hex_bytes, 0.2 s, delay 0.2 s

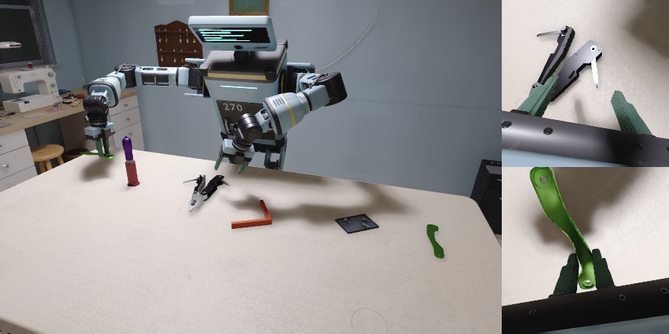R -623 506 1296, -1 100 -1, 43 1 90, 21. L -84 501 1120, -38 87 31, 91 31 27, 81. Base. Camera 601, 0 40 91, 100 0 0

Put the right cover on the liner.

6949AF7B081380063DFF879B8CB7768D1A026520D2800800800
